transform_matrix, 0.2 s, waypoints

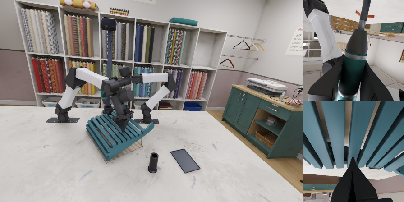R 341 122 107, 35 37 -86, -75 66 -2, 0. L 137 -10 233, 40 -88 -25, 92 40 5, 37. Camera 990 135 556, -91 18 -37, 15 98 11
right matrix: -0.566 -0.748 0.346 0.341 -0.651 0.663 0.369 0.122 -0.506 -0.017 -0.863 0.107; gripper: 0.000
left matrix: -0.056 0.916 0.398 0.137 0.247 0.399 -0.883 -0.010 -0.967 0.048 -0.249 0.233; gripper: 0.037

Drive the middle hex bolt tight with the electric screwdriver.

left matrix: -0.058 0.915 0.399 0.137 0.248 0.400 -0.882 -0.010 -0.967 0.048 -0.250 0.233; gripper: 0.027
